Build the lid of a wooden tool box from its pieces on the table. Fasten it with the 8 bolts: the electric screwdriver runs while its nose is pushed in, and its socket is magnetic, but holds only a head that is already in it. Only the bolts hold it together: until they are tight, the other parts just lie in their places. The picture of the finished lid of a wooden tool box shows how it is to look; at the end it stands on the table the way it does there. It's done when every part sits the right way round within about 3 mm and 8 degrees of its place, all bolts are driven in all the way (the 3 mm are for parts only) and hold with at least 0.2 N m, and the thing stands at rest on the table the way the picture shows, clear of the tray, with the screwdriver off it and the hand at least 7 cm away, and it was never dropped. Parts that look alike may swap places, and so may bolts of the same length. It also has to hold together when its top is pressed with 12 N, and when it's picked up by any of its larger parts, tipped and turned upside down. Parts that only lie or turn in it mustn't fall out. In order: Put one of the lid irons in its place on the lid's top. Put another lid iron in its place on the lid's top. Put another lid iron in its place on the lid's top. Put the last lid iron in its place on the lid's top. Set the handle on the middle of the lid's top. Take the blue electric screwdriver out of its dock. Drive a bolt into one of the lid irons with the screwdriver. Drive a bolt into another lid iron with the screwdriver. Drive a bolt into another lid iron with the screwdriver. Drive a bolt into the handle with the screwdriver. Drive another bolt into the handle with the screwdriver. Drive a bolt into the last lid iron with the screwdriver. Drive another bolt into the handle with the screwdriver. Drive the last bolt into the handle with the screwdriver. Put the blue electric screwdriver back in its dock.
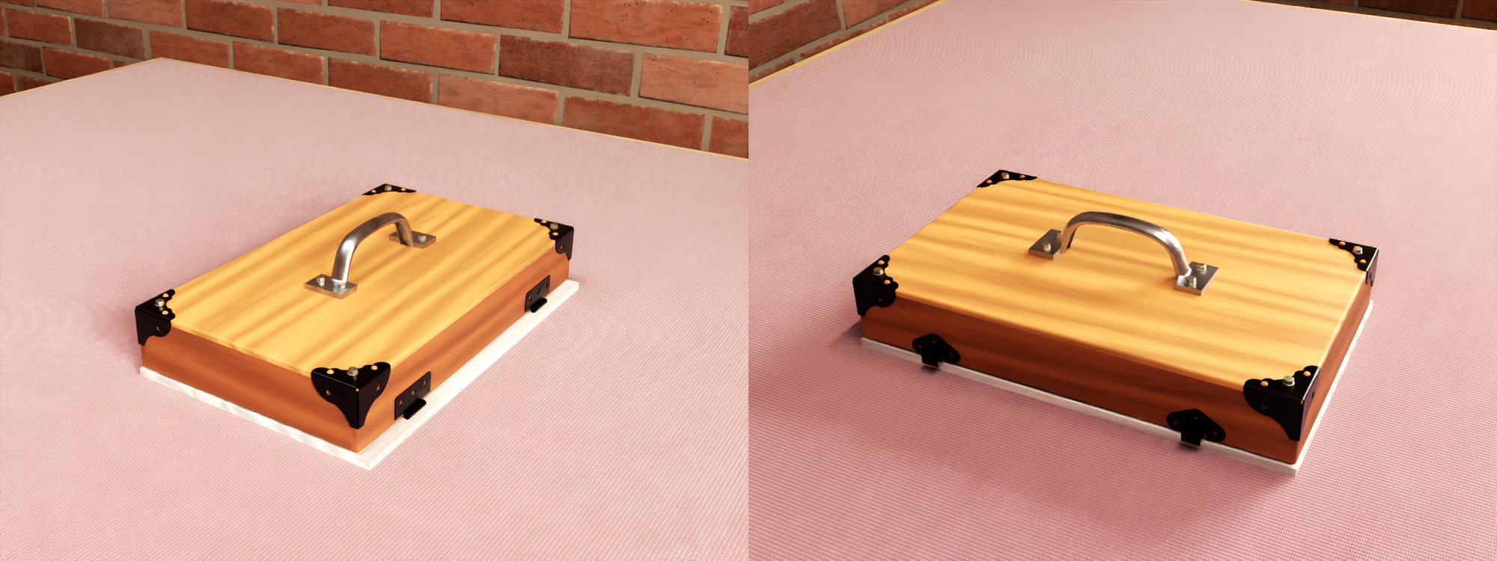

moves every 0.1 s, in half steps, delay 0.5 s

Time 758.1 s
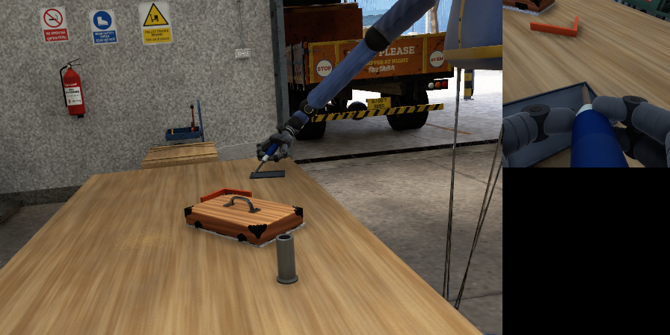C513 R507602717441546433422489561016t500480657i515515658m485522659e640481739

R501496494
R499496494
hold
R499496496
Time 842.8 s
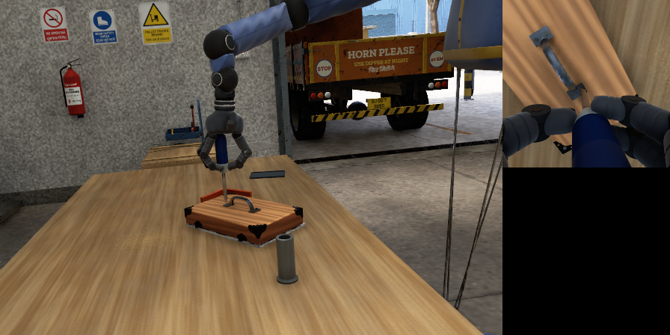C513 R474575566490600498403490479015t500481657i515513659m485522660e541459652

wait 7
R504500499m500481491
R504502499
R504502499
hold
hold
hold
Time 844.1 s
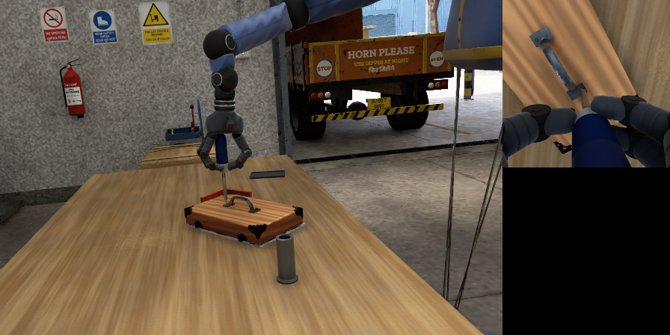C513 R474575566491600498403490479015t500481657i515513659m485522660e541459652

hold
hold
hold
hold
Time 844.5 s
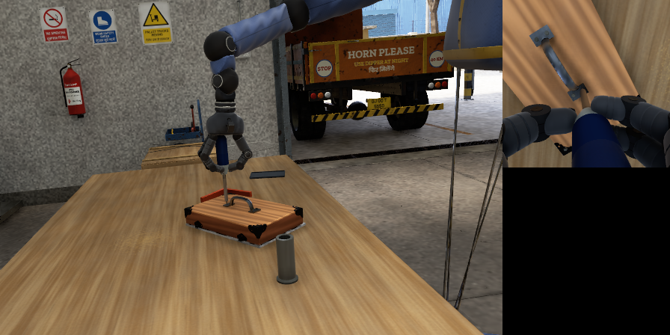C513 R474576566491600498403490479015t500480657i515513659m485522661e542460652

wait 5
R500496498
hold
Rm500481490
hold
R503496497
R503498497
hold
hold
R504496499
hold
R502496501
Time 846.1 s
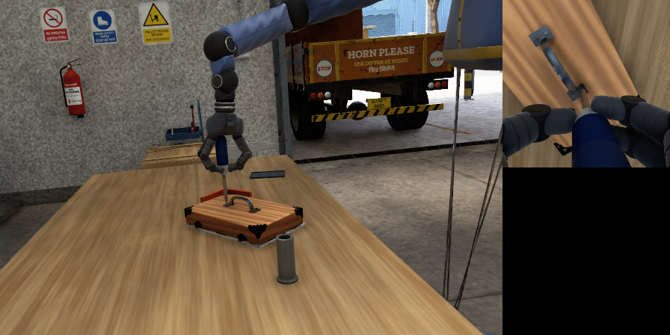C513 R474576566491600498403490479015t500480657i515513659m485522661e541460652

R500496500
R500496498
R499498496
R499496496
R501496496
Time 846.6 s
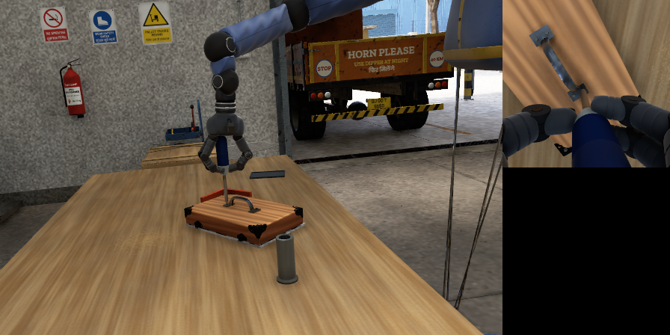C513 R474576566491600498403490479015t500480657i515513659m485522661e542460652

R503496495
hold
R505496497
hold
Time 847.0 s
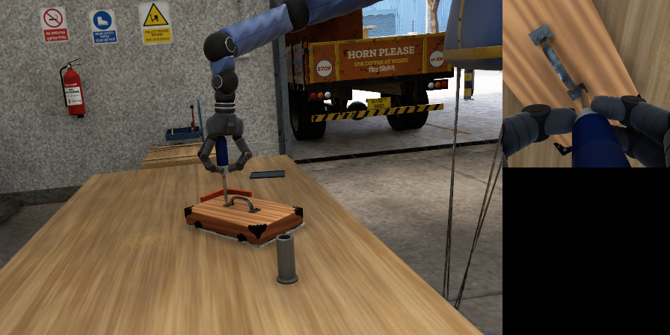C513 R473576566491600498403490479015t500480657i515513659m485522661e542460652

R504496499
R504496501
R502496501
R500496502
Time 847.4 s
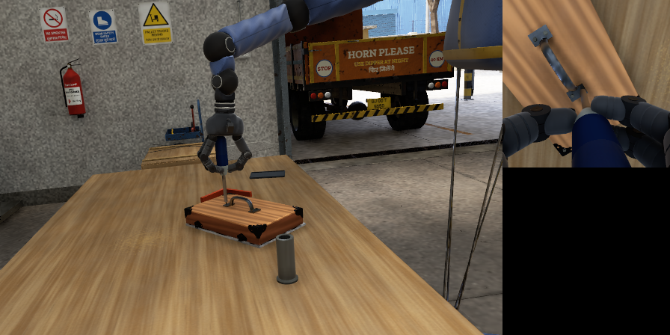C513 R473576566491600498403490479015t500480657i515513659m485522661e541460651

hold
R498496499
R497496497
R499496494
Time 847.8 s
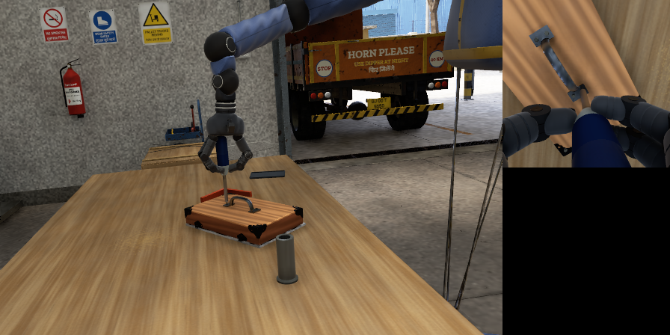C513 R474576566490600498403490479015t500480657i515513659m485522661e542460652

hold
R505496497
hold
hold
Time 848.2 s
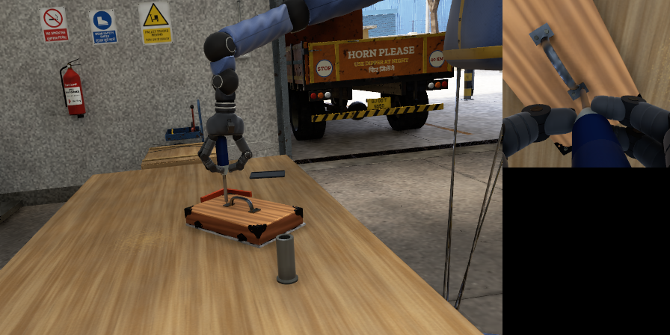C513 R474576567491600498403490479015t500480657i515513659m485522661e542460652

hold
hold
hold
hold
